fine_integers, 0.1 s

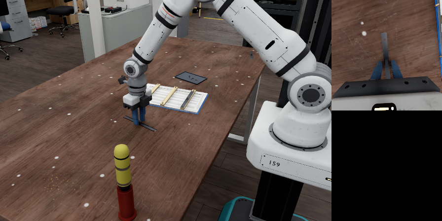R 80 -555 18, 0 0 -100, -98 20 0, 26. Base. Camera 856 -45 603, -77 -39 -51, -45 89 0
7986,-55518,1781,19919,-24293,-96,2613,0,0,0

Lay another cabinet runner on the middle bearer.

7995,-55504,1788,19919,-24292,-96,13,17,0,0
